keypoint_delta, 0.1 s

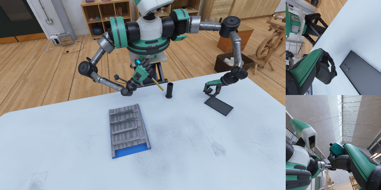R 10 413 690, 57 -16 81, 31 -87 -38, 0, tips 36 64 102, 20 36 71, 5 35 71, -9 30 69, -20 28 68. L 389 641 601, -25 91 -35, 52 -18 -84, 0, tips 17 -40 106, 19 -53 108, 6 -43 69, -10 -41 62, -22 -40 56. Base. Camera 694, -4 71 70, 100 5 0

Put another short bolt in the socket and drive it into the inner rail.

R514504501t498510494i501506481m499509481r499512478l498511480 L486505509488480470488484469t500499499i500502499m500500499l500500500 B500500500
